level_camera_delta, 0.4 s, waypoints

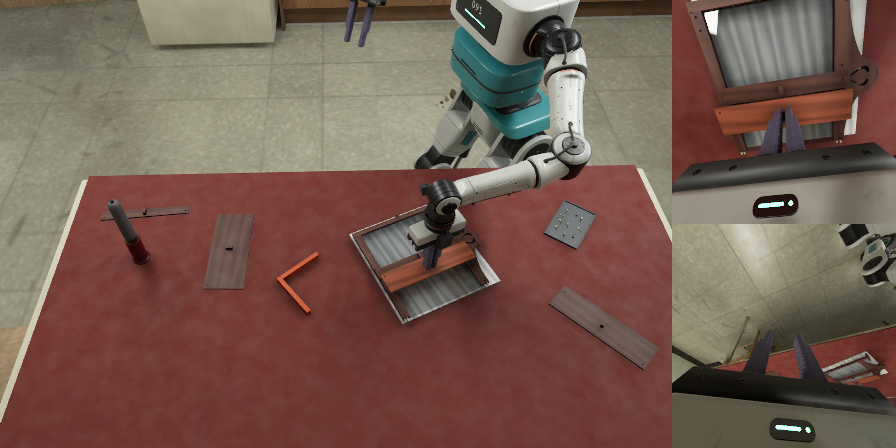R 39 995 1486, -22 91 -36, 85 0 -53, 40. L 218 1169 775, 0 100 0, 91 0 42, 7. Base. Camera 1235, -1 79 61, 100 2 0

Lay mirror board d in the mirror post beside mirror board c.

L502517497500500500493
